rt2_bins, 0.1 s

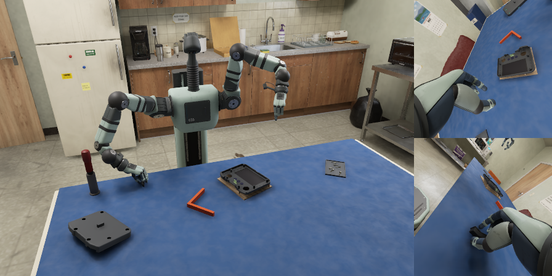R 377 -348 776, 1 23 -97, 35 91 21, 13, tips 13 21 104, 13 57 106, 6 37 63, -8 34 56. L 411 330 1038, -1 0 -100, -87 49 1, 13, tips 13 -21 104, 13 -58 105, 6 -37 62, -8 -34 55. Base. Camera 1661 -343 1615, -87 22 -44, 26 96 -3

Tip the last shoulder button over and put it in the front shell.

0 128 128 128 128 128 128 235 128 128 128 128 127 128 128 128 128 128 128 128 128 128 128 128 128 128 212 128 128 128 128 128 128 128 128 128 128 128 128 128 128 128
